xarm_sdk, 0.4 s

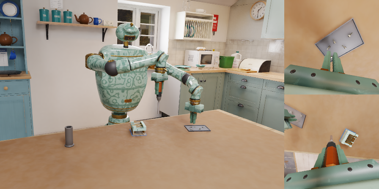R 499 36 249, 0 -1 -100, 33 -95 0, 29. L 574 265 52, 0 0 -100, 93 37 0, 8. Base. Camera 1618 -724 549, -84 49 -23, 49 87 4
right.set_servo_cartesian([498.9, 36.0, 248.7, 179.7, 0.1, 19.1])
right.set_gripper_position(224)
left.set_servo_cartesian([574.1, 264.9, 52.2, 179.9, 0.0, 111.6])
left.set_gripper_position(62)
base.move(0.0, 0.0, 0.0)

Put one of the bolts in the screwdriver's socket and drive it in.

right.set_servo_cartesian([498.8, 36.0, 249.5, 179.7, 0.1, 19.1])
right.set_gripper_position(147)
left.set_servo_cartesian([563.5, 256.1, 40.2, 179.9, 0.0, 90.7])
left.set_gripper_position(70)
